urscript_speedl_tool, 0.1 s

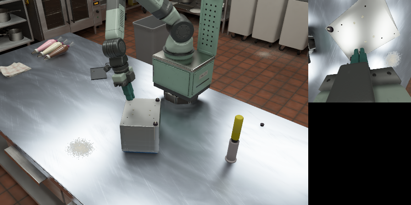R -103 694 1055, 25 96 -12, -44 1 -90, 6. Camera 892, 0 57 82, 100 0 0

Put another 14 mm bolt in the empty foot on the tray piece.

speedl(in_tool([-0.010, 0.006, 0.080, -0.02, 0.01, -0.04]), a=5)
rq_move(254)
